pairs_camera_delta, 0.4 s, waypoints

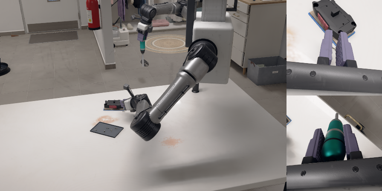R -7 -352 2010, -21 80 56, 48 -41 78, 32. L -107 42 1826, -62 3 78, 73 -33 59, 11. Base. Camera 948, -2 -89 -46

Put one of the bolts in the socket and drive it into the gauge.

R: position x=+0 y=-2 z=+2 rotation rx=+0.2 ry=+0.1 rz=+0.0 grip=-32 | L: position x=-1 y=+0 z=+0 | base forward=+0 left=+0 turn_left=+0.0
